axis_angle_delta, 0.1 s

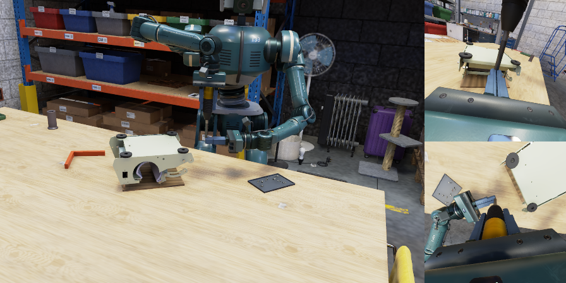R 464 -130 263, 0 0 -100, -1 -100 0, 35. L 464 -120 133, 8 -100 -2, -100 -8 1, 1. Base. Camera 1680 -133 579, -94 2 -35, 0 100 6

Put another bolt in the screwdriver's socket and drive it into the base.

right position: 0.0 0.0 -0.1; rotation: 0.99 -0.13 -0.03 0.2; gripper: 0.0
left position: 0.0 0.0 0.1; rotation: -0.88 -0.47 0.00 0.5; gripper: 1.5
base: 0.0 0.0 0.0
